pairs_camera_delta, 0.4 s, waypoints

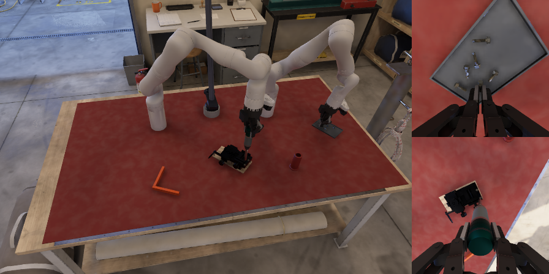R 189 -28 1165, 1 70 71, 50 61 -61, 34. L 673 -80 1568, -12 69 71, -6 71 -70, 3. Camera 1093, 0 -70 -71

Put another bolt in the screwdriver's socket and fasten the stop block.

R: position x=+0 y=-1 z=-1 grip=-33 | L: position x=+0 y=-16 z=-16 grip=-3
